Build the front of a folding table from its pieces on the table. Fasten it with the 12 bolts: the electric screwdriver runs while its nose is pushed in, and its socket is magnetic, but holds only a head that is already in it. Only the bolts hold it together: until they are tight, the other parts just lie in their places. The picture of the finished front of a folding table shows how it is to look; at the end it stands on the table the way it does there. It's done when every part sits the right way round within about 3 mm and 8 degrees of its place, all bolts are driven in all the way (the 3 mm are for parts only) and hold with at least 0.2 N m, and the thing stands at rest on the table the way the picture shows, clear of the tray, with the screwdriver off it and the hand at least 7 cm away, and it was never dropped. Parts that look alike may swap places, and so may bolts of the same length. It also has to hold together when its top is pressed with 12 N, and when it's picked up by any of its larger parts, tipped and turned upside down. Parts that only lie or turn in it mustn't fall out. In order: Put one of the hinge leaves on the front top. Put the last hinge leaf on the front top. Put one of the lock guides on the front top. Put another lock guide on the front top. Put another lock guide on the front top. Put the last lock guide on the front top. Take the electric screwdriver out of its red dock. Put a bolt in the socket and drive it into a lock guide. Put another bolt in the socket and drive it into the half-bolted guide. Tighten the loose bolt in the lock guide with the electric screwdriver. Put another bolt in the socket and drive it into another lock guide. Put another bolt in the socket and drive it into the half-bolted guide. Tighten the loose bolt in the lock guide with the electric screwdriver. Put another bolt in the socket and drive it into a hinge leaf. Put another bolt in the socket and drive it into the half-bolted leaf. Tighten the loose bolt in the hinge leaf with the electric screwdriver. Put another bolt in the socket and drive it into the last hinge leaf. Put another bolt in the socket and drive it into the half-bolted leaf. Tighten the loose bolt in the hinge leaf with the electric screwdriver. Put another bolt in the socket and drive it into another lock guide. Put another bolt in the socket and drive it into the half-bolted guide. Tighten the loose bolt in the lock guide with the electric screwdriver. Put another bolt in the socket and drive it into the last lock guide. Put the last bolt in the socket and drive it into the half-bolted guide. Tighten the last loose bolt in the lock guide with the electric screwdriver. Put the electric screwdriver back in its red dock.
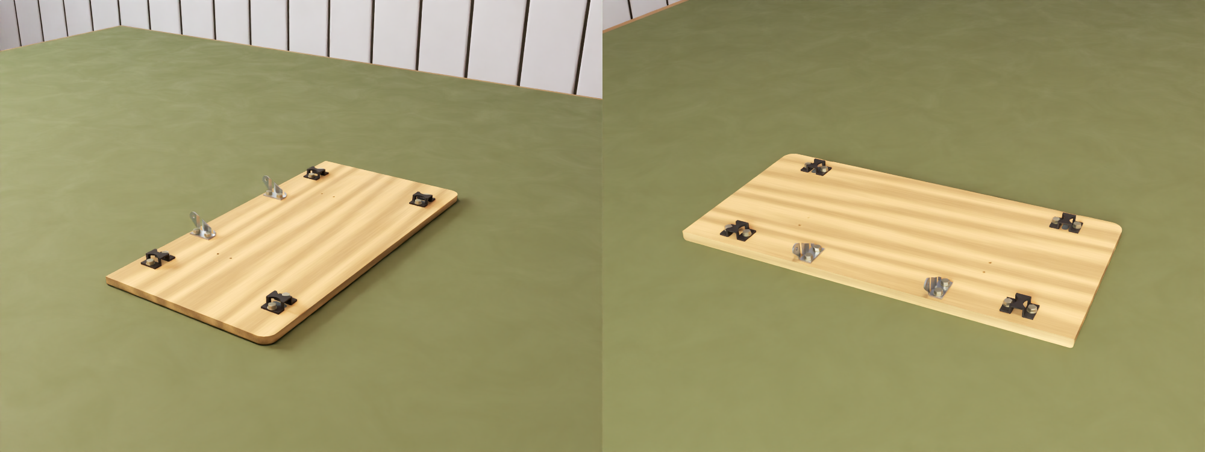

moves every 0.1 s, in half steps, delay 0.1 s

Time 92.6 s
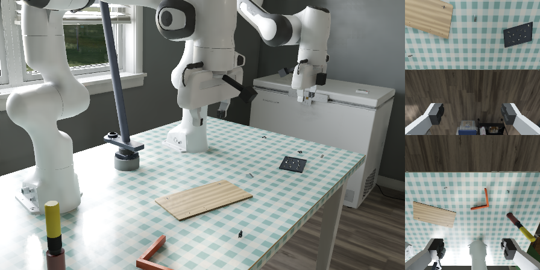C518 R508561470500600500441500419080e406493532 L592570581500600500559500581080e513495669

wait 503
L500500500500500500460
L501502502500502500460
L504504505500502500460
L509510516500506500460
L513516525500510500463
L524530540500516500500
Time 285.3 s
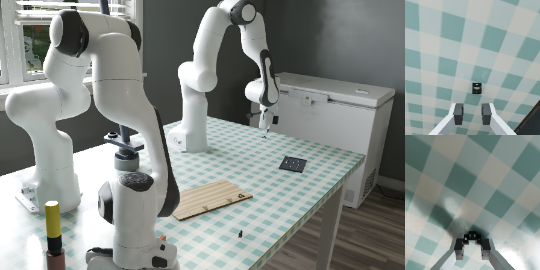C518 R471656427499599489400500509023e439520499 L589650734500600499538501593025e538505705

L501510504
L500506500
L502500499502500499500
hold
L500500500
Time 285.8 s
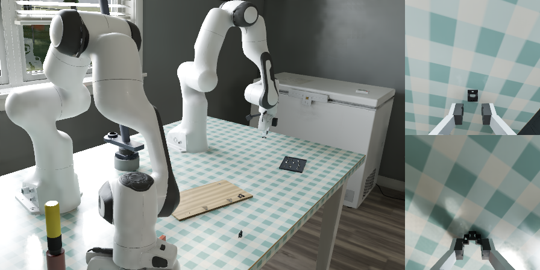C518 R471656427499599489400500509023e439520499 L589653735500600500538500593025e540506706

hold
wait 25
L500504500
L500514500
L500522500
L500518500
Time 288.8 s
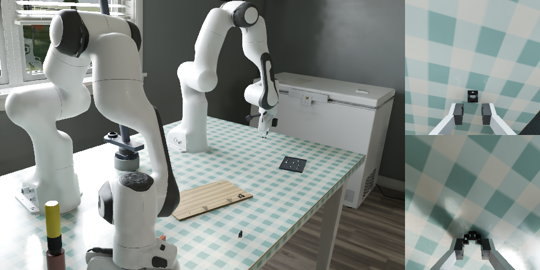C518 R471656427499599489400500509023e439520499 L589654735500600500538500593025e541507707

L501508502
hold
hold
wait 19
L500500500500500500495
hold
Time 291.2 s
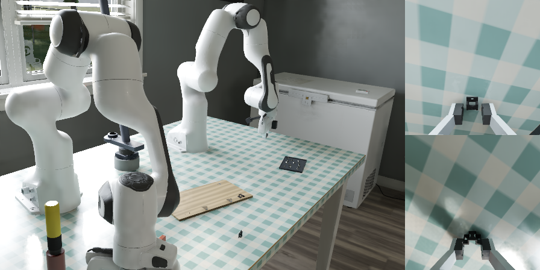C518 R471656427499599489400500509023e439520499 L589656735500600500538500593025e543509708

L500500500500500500495
L500500500500500500495
L500500500500500500495
L500500500500500500495
hold
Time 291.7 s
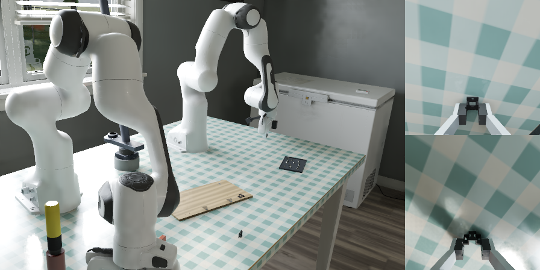C518 R471656427499599489400500509023e439520499 L589656735500600500538500593015e543509708

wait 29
L502498499
L502494499
L502486499500502500500
L499478496500504500500
L502472476500512500500
L505468452500520500500
